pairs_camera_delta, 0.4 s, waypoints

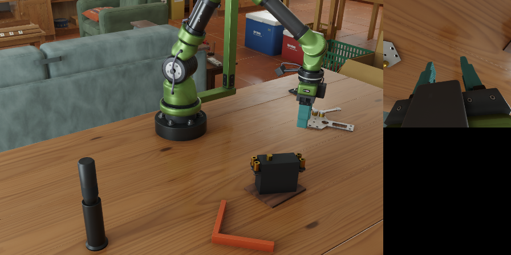R 327 -25 1243, -1 88 47, -37 43 -82, 52. Camera 647, 0 -89 -46

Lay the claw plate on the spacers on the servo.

position x=+103 y=-30 z=+107 rotation rx=+0.8 ry=+1.7 rz=+0.3
